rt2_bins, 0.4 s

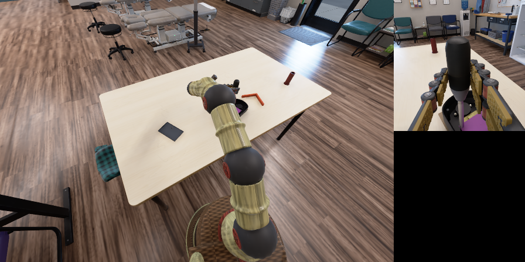R 793 -165 194, 9 -98 -16, -100 -10 1, 36. Base. Camera 52 183 793, 58 -8 -81, -13 -99 0

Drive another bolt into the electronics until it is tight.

0 128 128 126 128 128 128 255 128 128 128
